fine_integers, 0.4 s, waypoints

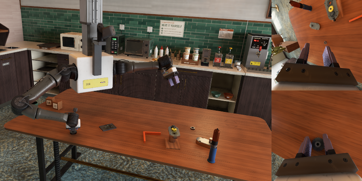R 208 -229 50, -67 24 -70, 33 94 0, 37. L 527 402 398, 56 15 -82, -79 -21 -58, 43. Base. Camera 1663 -708 867, -78 54 -33, 55 83 6
20820,-22910,4964,-3917,-23217,-1667,3655,52715,40229,39808,-20711,15834,-5037,4266,0,0,0

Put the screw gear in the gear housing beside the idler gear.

20844,-22903,3935,-3920,-23222,-1643,3655,52713,40227,39809,-20711,15836,-5039,4266,7,-4,4
